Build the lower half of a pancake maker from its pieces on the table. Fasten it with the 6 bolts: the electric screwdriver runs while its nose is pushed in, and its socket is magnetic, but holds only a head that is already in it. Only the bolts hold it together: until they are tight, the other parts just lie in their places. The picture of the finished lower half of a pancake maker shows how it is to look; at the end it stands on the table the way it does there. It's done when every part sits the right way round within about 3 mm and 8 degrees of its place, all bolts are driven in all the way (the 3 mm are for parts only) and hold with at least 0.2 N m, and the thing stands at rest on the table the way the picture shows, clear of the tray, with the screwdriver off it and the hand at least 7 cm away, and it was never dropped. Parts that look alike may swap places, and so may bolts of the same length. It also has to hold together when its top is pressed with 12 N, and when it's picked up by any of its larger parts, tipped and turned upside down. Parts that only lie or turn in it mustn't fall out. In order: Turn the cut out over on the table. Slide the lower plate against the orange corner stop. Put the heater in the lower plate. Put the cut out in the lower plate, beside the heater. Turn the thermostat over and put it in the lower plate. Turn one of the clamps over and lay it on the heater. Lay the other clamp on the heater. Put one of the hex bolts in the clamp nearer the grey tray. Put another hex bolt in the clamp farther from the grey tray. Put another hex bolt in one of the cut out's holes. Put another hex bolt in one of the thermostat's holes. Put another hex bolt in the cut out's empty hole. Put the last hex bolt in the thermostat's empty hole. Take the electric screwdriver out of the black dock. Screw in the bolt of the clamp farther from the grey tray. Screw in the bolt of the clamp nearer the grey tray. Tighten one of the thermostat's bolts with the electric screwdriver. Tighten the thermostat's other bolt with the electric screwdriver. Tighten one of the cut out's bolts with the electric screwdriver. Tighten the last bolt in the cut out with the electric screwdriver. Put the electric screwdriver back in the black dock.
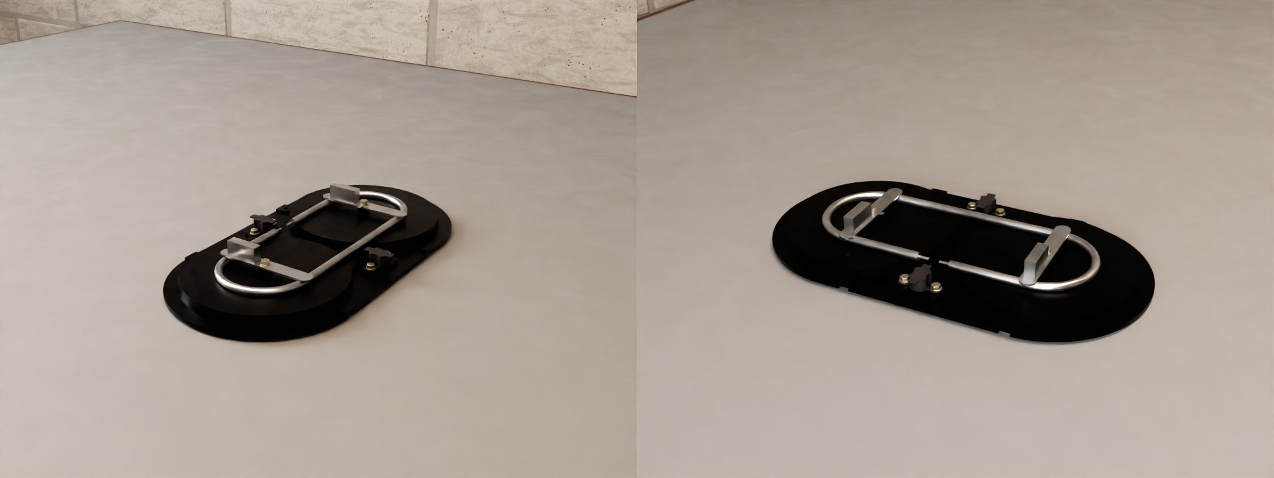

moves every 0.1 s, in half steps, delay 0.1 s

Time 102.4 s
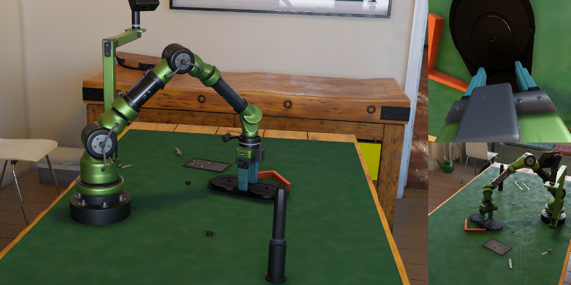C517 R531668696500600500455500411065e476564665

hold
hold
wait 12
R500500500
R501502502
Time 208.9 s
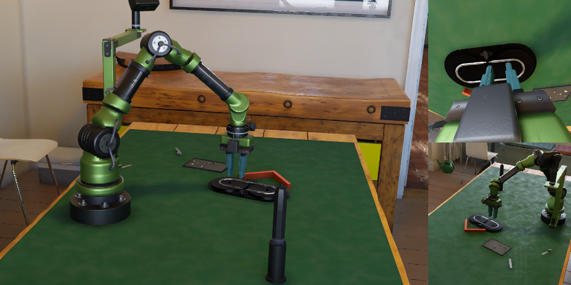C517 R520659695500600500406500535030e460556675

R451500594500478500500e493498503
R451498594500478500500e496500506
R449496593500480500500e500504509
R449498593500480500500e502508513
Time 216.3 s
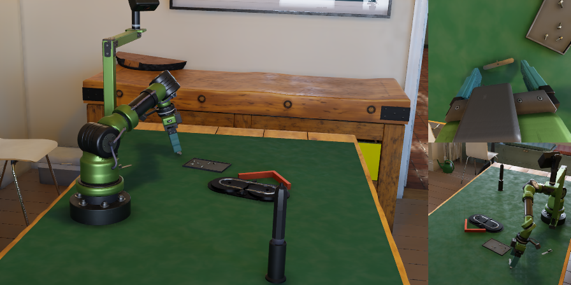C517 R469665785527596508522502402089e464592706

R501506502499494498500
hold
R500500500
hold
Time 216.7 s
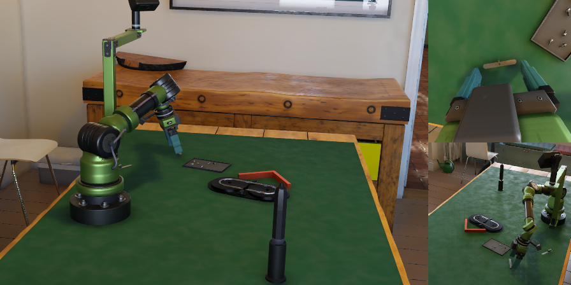C517 R468667786529595508529500404089e464594706

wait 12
R500502500
R500510500
R500516500
R502520499
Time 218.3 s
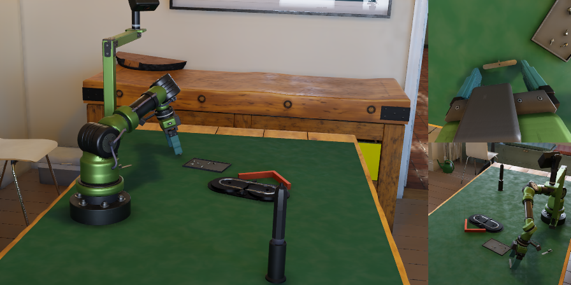C517 R469668786529595508529500404089e464594706

R504516498
hold
R500502500
R500500500500500500485
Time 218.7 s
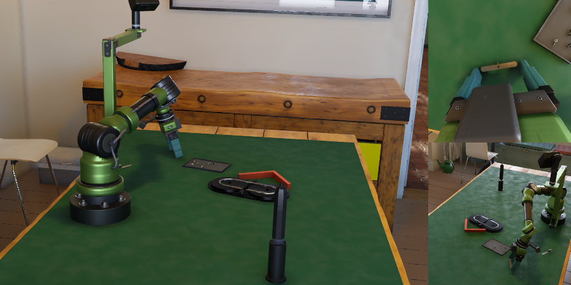C517 R469671786529595508529500404089e465595707

hold
hold
hold
hold
hold
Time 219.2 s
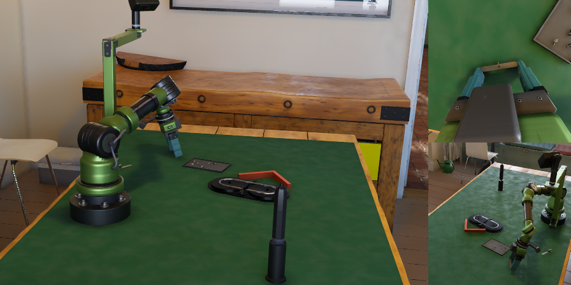C517 R469671786529595508529500404076e465595707

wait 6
R500492500
R500480500
R502464495497496499500
R503454488493488499500
R507454472484472494500
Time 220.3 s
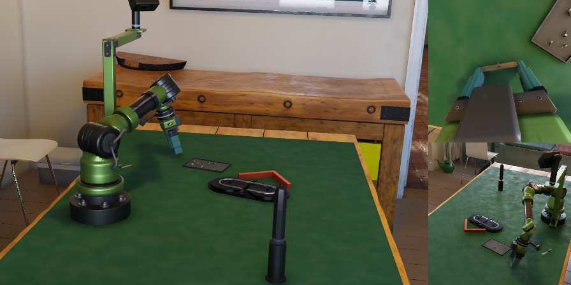C517 R469667785529595508530499405076e464593706

R511462457476454491500e509464476
R517472441468440489500
R520480431461434487500
R521488428457430489500
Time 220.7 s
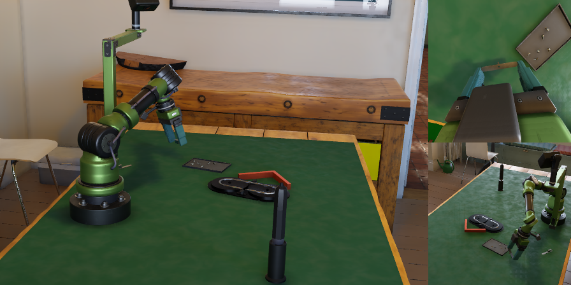C517 R472658777533594502557482420076e466585701

R522492430456430492500
R522494430455430495500e506470471
R521494428454430495500
R521494428450432497500
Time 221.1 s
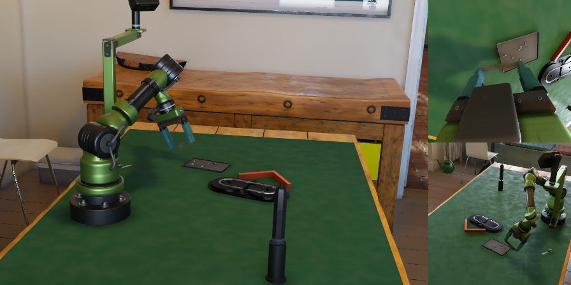C517 R476656762541591492585459467076e467577694

R522494430448432498500
R521498432448434502500e501478478
R522502434448436502500
R523506436447436505500
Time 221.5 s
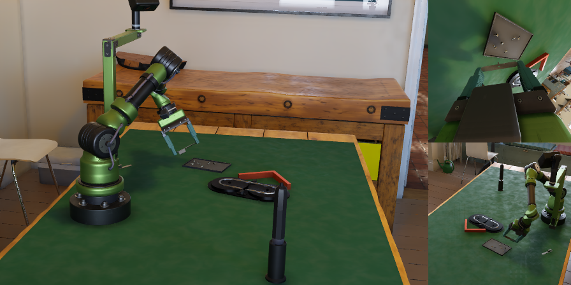C517 R481655747548586482586458528076e467571689

R524508438445438506500
R521512441446444508500
R519516447451450508500
R513522461463462506500e506506499
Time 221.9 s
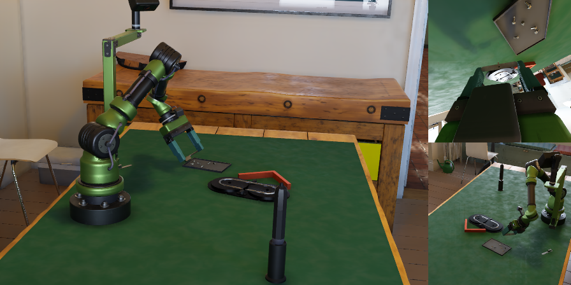C517 R486657733555579473563482575076e466567686

R507526477476478505500
R501530488488490503500
R500532496
R499532498
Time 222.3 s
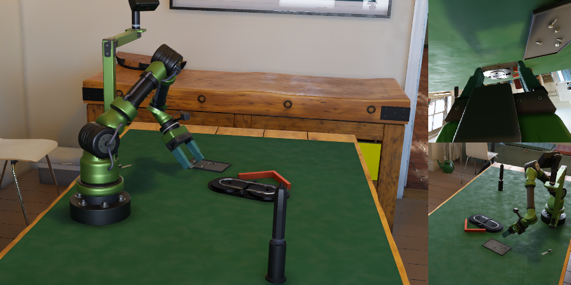C517 R488662727558575469547500588076e467569687

R498528501
R498520501
R500512500
hold
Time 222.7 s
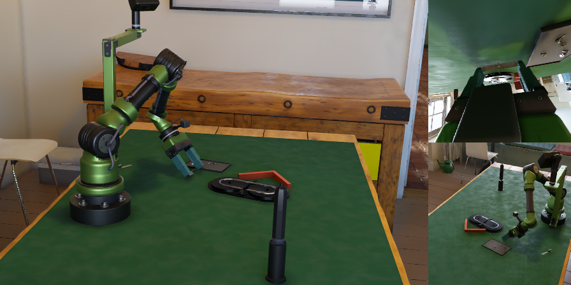C517 R488668727558575469547500588076e468573689

R500502500
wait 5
R498500501500500500512
hold
R500500500
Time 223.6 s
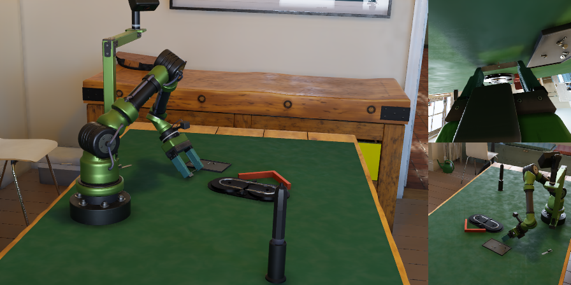C517 R488669727558575469547500588076e468573690

hold
hold
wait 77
R500500500503500507500
R501502502509500515500
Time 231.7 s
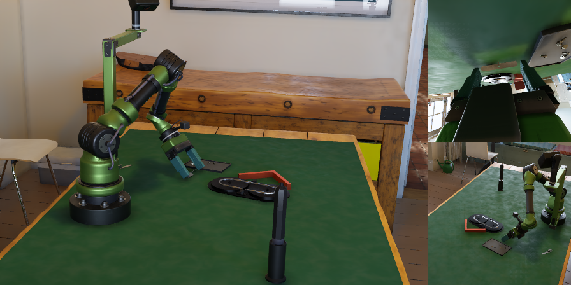C517 R488669727558575469547500588088e468573690

R501504502518500529500
R500504500525500544500e554494422
R499504498527500552500
R499504498527500553500
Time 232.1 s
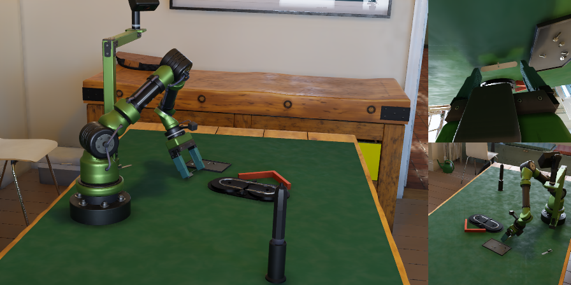C517 R488670727541589478547500588088e476571679

R500504500529500553500
R500506500530502554500e559546406
R500506500527502547500
R500504500522500536500
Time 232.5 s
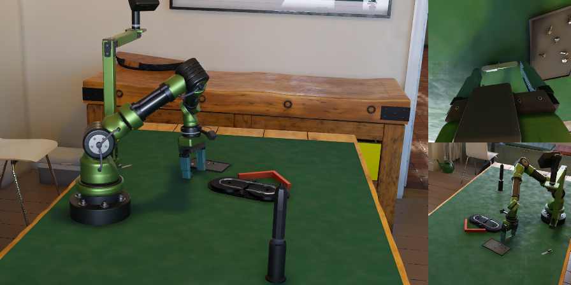C517 R487671727503600498548500588088e488576660

R498502501513500523500
R500502500505500511500
R500500500502500504486
hold
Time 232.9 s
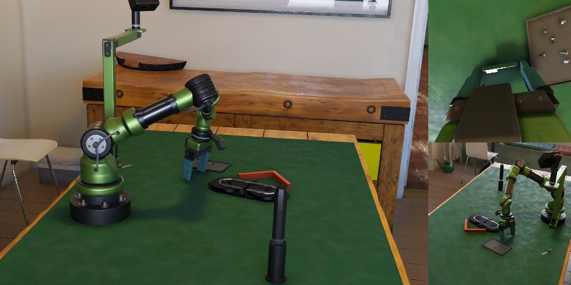C517 R487671727484598509548500588088e493583651

hold
hold
hold
hold
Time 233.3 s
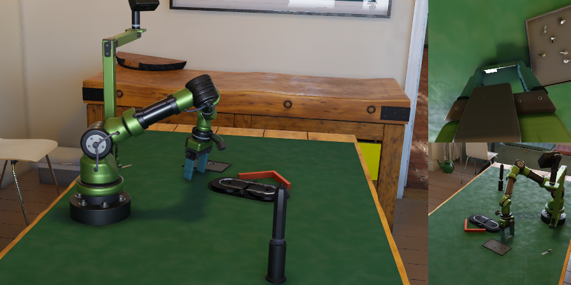C517 R487671727484598509548500588076e493583651

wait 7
R500496500
R501488502501500497500
R501480502502494490500
R501474502504488480500
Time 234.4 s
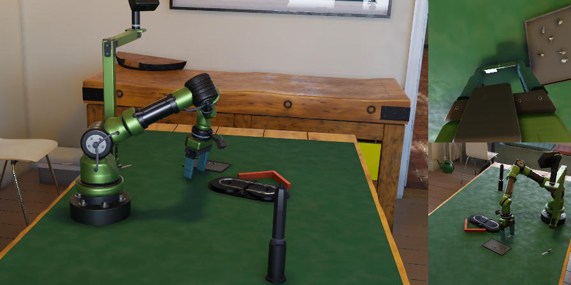C517 R487669727485598509548499588076e493583651

R499476503506482466500
R501480502506476453500e461444507
R501484502505470445500
R501486502502468444500
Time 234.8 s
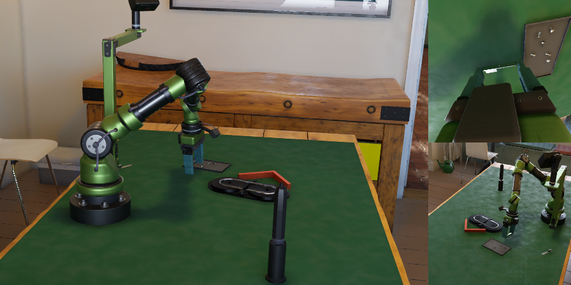C517 R488665728511598513531484594076e487573651

R501488502500470443500e444448542
R501490502497472442500
R501494502493472439500
R500496500489474439500e459490572
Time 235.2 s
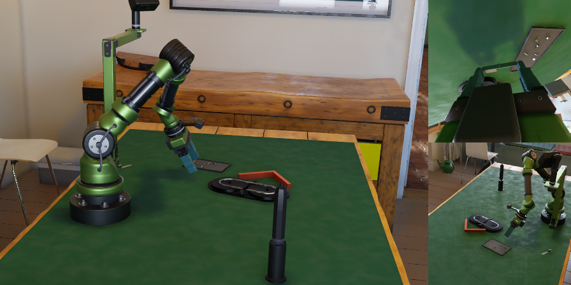C517 R488663728548586519501478598076e476562660

R498498501487476440500
R498504501486480442500
R498510501487484449500
R498516501490488460500
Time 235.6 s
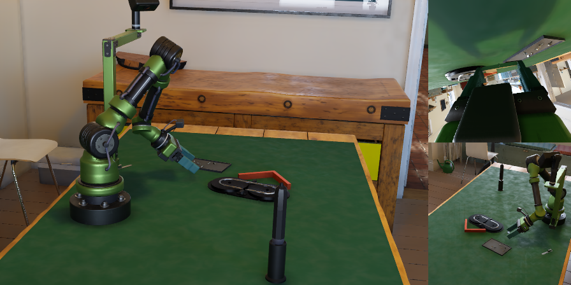C517 R488663728577560523477492597076e467562677

R497522499493492475500
R497526499496496486500
R498520501
R500512500
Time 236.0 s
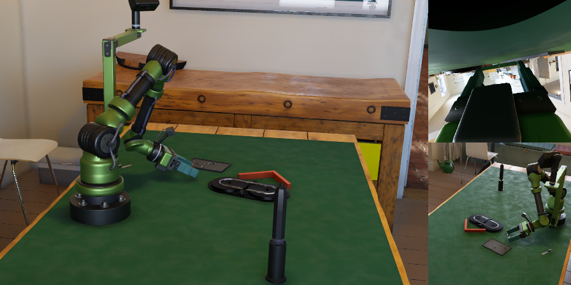C517 R487668728584548525472500596076e463569691

R500506500
hold
hold
R500502500
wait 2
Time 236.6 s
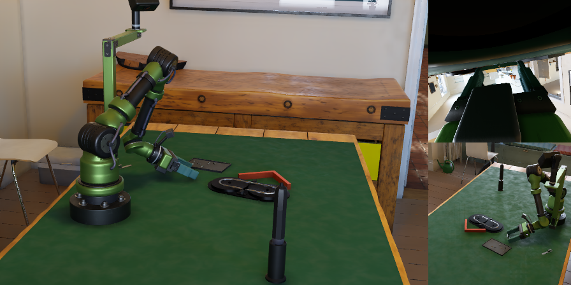C517 R487669728584548525472500596076e463571692

hold
hold
R500502500500500500512
hold
